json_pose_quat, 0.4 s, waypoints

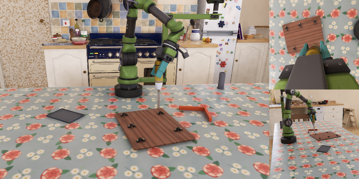R 310 107 198, 17 -43 -89, -97 -22 -8, 41. Camera 1259 -83 433, -95 9 -31, 9 100 1
{"arm": {"position": [0.310, 0.107, 0.198], "rotation": [0.114, 0.752, -0.615, 0.207], "gripper": 0.041}}

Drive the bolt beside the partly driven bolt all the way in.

{"arm": {"position": [0.322, 0.105, 0.194], "rotation": [0.145, 0.760, -0.608, 0.180], "gripper": 0.031}}
